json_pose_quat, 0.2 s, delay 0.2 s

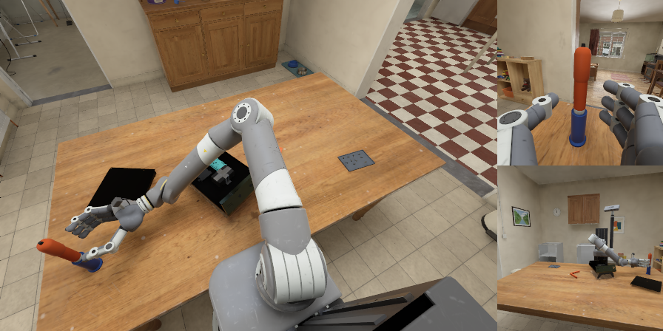R 403 487 147, -28 96 0, 96 28 0, 75, tips 0 -50 176, 30 48 178, 0 49 178, -30 48 178. Base. Camera 9 125 782, 56 -26 -79, -42 -91 0
{"arm": {"position": [0.403, 0.487, 0.147], "rotation": [0.565, -0.425, -0.565, -0.427], "gripper": 0.075, "thumb": [0.000, -0.050, 0.176], "index": [0.030, 0.048, 0.178], "middle": [0.000, 0.049, 0.178], "ring": [-0.030, 0.048, 0.178]}, "base": [0.000, 0.000, 0.000]}

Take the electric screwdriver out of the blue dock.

{"arm": {"position": [0.395, 0.512, 0.143], "rotation": [0.562, -0.427, -0.565, -0.427], "gripper": 0.076, "ring": [-0.030, 0.049, 0.178]}}
